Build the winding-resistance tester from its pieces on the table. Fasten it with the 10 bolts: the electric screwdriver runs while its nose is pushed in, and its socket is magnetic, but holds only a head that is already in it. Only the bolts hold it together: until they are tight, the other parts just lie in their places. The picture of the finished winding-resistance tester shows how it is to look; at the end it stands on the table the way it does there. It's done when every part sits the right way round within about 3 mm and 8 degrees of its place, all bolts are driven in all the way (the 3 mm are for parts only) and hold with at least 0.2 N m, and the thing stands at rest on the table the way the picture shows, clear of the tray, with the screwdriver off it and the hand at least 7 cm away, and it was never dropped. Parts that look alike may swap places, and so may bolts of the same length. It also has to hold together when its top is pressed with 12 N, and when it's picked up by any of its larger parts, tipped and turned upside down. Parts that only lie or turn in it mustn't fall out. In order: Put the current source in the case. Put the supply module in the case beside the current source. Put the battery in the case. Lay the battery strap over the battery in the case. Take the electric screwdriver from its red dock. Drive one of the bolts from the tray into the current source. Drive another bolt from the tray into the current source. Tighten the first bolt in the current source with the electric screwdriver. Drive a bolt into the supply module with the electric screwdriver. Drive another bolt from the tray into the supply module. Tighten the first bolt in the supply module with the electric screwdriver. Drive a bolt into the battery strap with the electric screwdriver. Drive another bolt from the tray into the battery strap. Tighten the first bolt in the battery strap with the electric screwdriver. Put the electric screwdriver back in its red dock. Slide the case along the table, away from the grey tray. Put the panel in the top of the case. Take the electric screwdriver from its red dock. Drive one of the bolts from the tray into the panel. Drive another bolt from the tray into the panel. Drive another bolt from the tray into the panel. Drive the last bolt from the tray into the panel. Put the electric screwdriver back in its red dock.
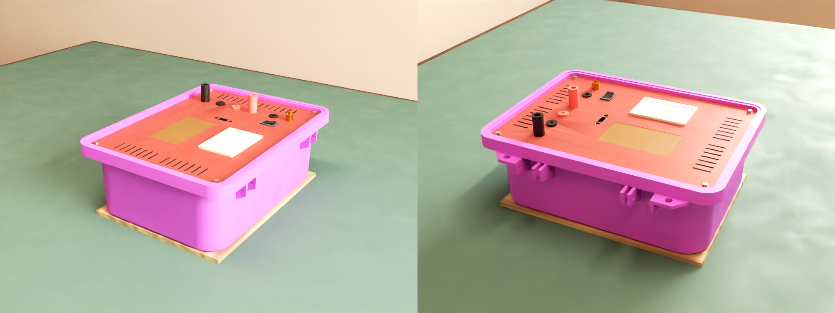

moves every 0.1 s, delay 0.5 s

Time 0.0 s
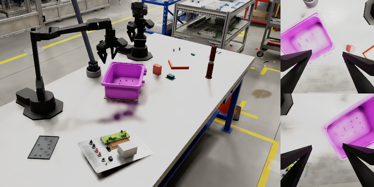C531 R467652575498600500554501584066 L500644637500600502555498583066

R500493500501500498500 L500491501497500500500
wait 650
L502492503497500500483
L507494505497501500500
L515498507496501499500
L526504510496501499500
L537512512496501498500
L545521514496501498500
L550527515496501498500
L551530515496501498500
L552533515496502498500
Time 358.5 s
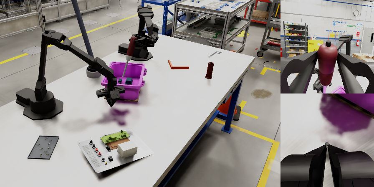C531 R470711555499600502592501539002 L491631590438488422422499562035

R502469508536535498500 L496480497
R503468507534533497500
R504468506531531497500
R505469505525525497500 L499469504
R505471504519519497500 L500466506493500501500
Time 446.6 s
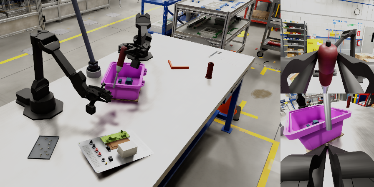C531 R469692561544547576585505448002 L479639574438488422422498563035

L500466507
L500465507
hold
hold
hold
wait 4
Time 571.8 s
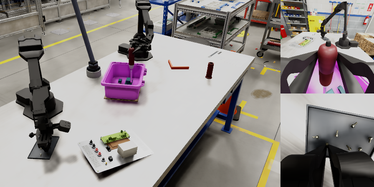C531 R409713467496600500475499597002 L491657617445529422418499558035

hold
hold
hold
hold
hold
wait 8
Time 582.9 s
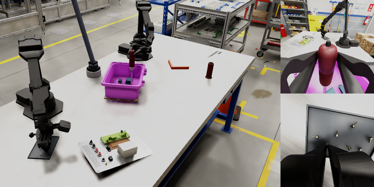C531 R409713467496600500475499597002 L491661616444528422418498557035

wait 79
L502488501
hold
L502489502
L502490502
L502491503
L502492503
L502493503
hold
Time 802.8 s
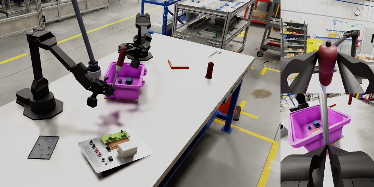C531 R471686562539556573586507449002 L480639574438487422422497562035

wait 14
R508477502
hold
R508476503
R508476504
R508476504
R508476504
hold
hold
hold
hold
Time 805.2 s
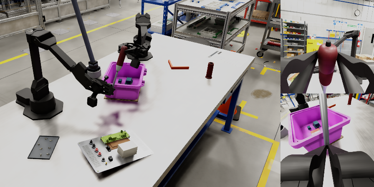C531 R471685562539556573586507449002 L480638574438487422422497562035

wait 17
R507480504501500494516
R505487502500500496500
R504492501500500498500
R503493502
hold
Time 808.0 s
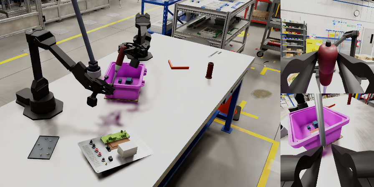C531 R471685562540556572585506448018 L479638575438487423423496563035

hold
hold
hold
hold
hold
hold
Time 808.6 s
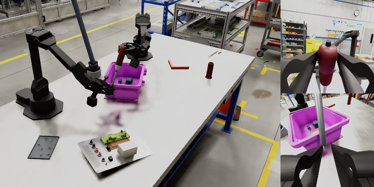C531 R471685562540556572585506448018 L479638575438487423423496563035

hold
hold
hold
hold
hold
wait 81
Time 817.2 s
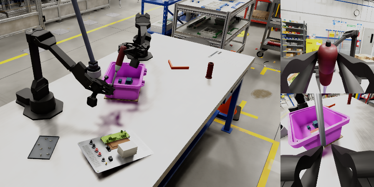C531 R471685562540556572585506448018 L479638575438487423423497563035

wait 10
R503491502
R503489498500500497500 L500480504496500500500
R503485493500501496500 L499475505495500501500
R500481486 L499474505
R497477479499502497500 L499473505
R493477470497504498500 L499468509
R490481463495506500492 L497461514494501501500
R484491454493509504500 L495456522496501499500
R479501447491512508500 L493448532497502498500
R475508442489514511500 L490441544499503495500
R473512439488516512500 L487443553501503493500
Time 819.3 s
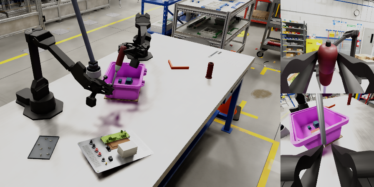C531 R470684559540556573585507448018 L479638575438487423422497563035

R473512437487517512500 L485449562503503491500
R475510435486518512500 L485456567505503489500
R473511435487518512500 L483466570506503489500
R471513436488518513500 L483475570507503488500
R469513436488518514500 L485486567506502489500
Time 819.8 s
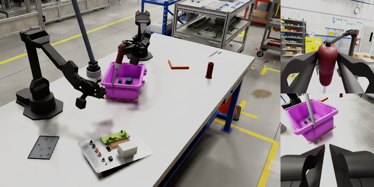C531 R463683543542565563578510438010 L478636580436492423423496564035

R467514437488518514500 L488496561506502490500
R465514439488517514500 L491503550504502492500
R462514440488517514500 L494509538502502495500
R459513441489517514500 L496516524501501497500
R456512443489517515500 L497523513500501499500
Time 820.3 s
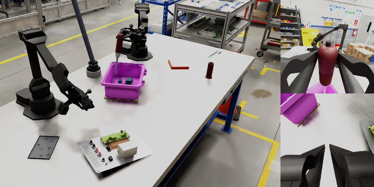C531 R450691520539581543559514420010 L474630602434512426425498566035

R454512445489517515500 L498524507500501500500
R453512447489516514500 L497522504
R451513448489516514500 L498523502
R449512449489515514500 L498519501
R450511452490514513500 L498512501
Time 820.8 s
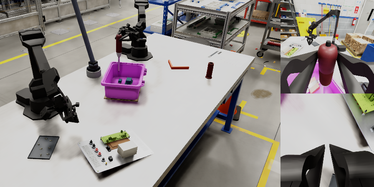C531 R434698499528593524536513408010 L472639618434528430427499568035

R454510456490513512500 L497506502
R463507463492511510500 L497499502498501502500
R473504470493508507500 L497494501498501502500
R484501479495504504500
R492498485496502502500
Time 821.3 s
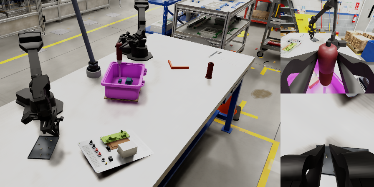C531 R415705482510599509512508401010 L472653620434530431428500569035

hold
hold
hold
hold
hold
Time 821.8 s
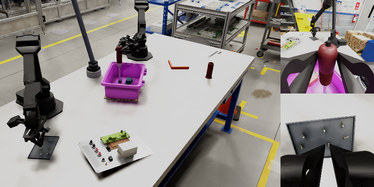C531 R400709471497600502498502400010 L471657621434530432428499569035

hold
hold
hold
hold
hold
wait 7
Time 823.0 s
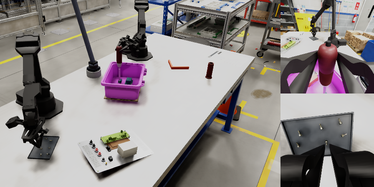C531 R399710470496600501498501400010 L471657621433530432428499570035

hold
hold
hold
hold
hold
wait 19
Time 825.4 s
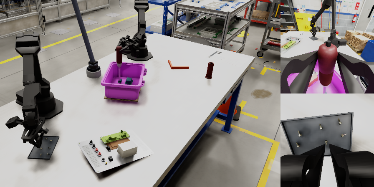C531 R399710470496600501498501400010 L471657621433531432428498570035

hold
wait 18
R501496495
R501500496 L499485499
R502505498 L499482499496500502500
R502509501 L499480499
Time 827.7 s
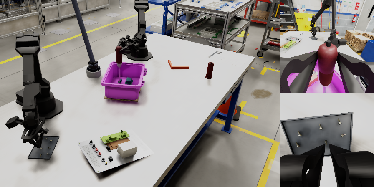C531 R399710470496600501498501400010 L471657621433531432428498570035

R502511504 L500478499495500502500
R502508504
hold
hold
L501478498495499501500
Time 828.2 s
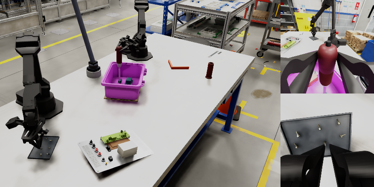C531 R399710469496600500498500400010 L471657621433531432428498570035

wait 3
L500478499
hold
hold
R502500501499500500490
hold
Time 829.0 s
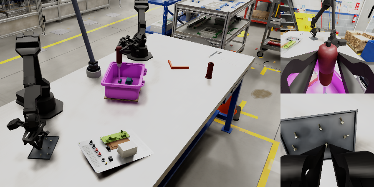C531 R399713470496600500497500400010 L471657621433530432428498569035

hold
hold
hold
hold
hold
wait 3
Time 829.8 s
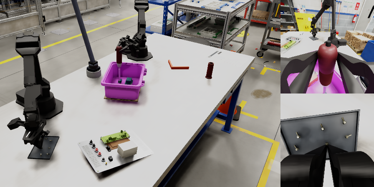C531 R399713471496600500497500400002 L471657621433530432428498569035

hold
hold
hold
hold
hold
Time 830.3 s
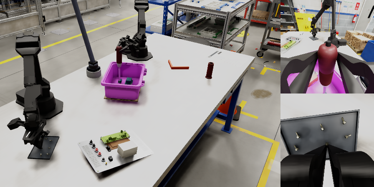C531 R399713471496600500497500400002 L471657621433530432428498569035

hold
hold
hold
hold
hold
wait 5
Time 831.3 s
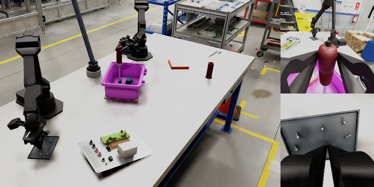C531 R399713471496600500497500400002 L471657621433530432428498569035

hold
hold
hold
hold
hold
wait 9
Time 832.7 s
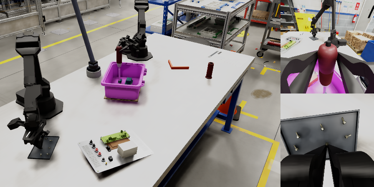C531 R399713471496600500497500400002 L471657621434530432428498569035

hold
hold
hold
hold
hold
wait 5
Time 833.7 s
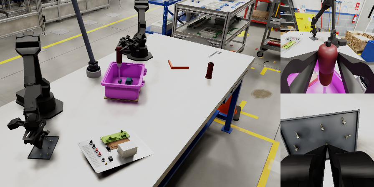C531 R399713471496600500497500400002 L471657621434530432428498569035

hold
hold
hold
hold
hold
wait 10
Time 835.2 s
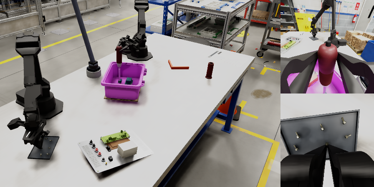C531 R399713471496600500497500400002 L471657621434530432428498569035

hold
hold
hold
hold
hold
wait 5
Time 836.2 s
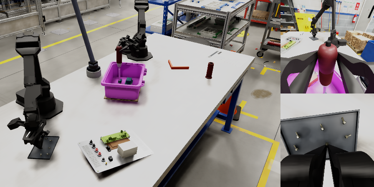C531 R399713471496600500497500400002 L471657621434530432428498569035

hold
hold
L500483500
L501490501
L501493502
L501494502
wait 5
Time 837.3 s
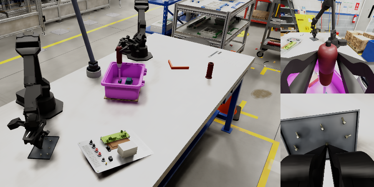C531 R399713471496600500497500400002 L471658621434529431428500570035

hold
hold
L501490499
L501491499
hold
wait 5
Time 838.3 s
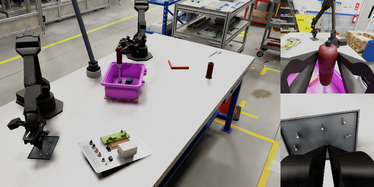C531 R399713471496600500497500400002 L471659622434529431428500569035

hold
hold
hold
L501487500
L501485500
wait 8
L501485499
L501486499
L501487499
L501488499
hold
hold
hold
hold
hold
hold
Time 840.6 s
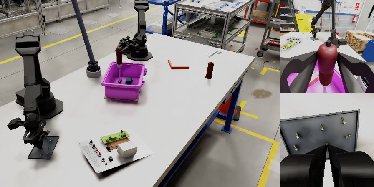C531 R399713471496600500497500400002 L471659622434529431428500569035

hold
L500488499
L500488498
L500487497
hold
hold
L499487497
hold
hold
hold
L499486497
L499487497
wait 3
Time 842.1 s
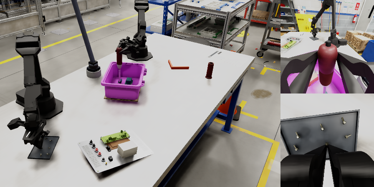C531 R399713471496600500497500400002 L472660622434530431428499569035

L499487497
hold
L499488497
hold
hold
L499486498
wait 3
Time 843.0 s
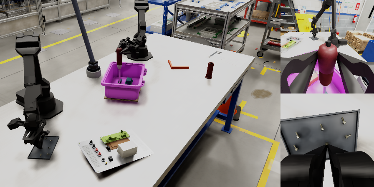C531 R399713471496600500497500400002 L472660621434529431428499569035

hold
hold
hold
L499485499
L499485500
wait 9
L499484500
L499483500
hold
hold
hold
hold
hold
hold
hold
L499483499
L499485498
L499486496
L499487496
hold
hold
hold
hold
hold
hold
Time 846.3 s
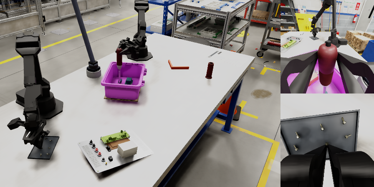C531 R399713471496600500497500400002 L472661621434530431428499569035

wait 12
L500486498
L500486499
L501486500
L502487501
L502487502
L503487503
hold
hold
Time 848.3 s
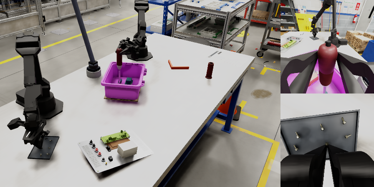C531 R399713471496600500497500400002 L472661621434530431428499569035

hold
hold
hold
hold
hold
hold
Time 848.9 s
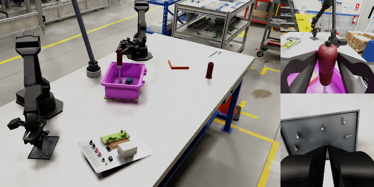C531 R399713471496600500497500400002 L472661621433529431428499570035

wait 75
L502488501
hold
L502489502
L503490502
hold
L503491502
L503492502
L502493502
L502494502
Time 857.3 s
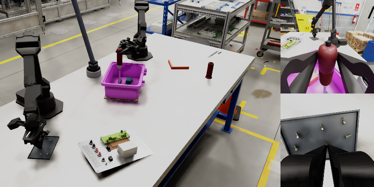C531 R399713471496600500497500400002 L472661622433529431428499569035

L502495502
L503495503
L503496503
hold
L503496502
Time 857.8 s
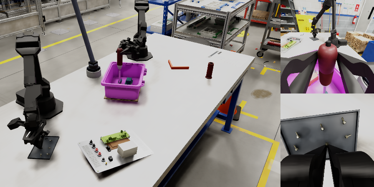C531 R399713471496600500497500400002 L472661622433528431428499569035

hold
hold
hold
hold
hold
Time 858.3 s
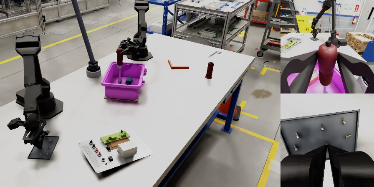C531 R399713471496600500497500400002 L472661622433527431428499569035

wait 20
L502497501
L502498502
L501498502
L501499502
L501500503
hold
hold
hold
hold
hold
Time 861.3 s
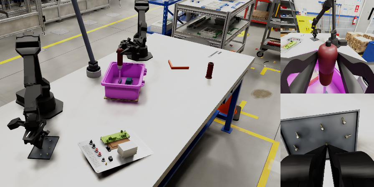C531 R399713471496600500497500400002 L472661623433527431428499569035

hold
hold
hold
hold
hold
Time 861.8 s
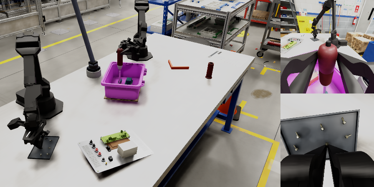C531 R399713471496600500497500400002 L472661623433526431428499569035

hold
hold
hold
hold
hold
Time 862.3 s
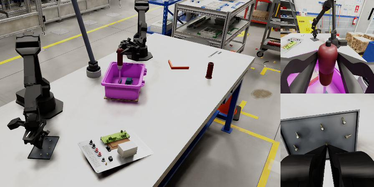C531 R399713471496600500497500400002 L472661623433526431428499569035

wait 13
L500499501
L499496499
L498493496
L497490494
L496488493
hold
L496489495
hold
hold
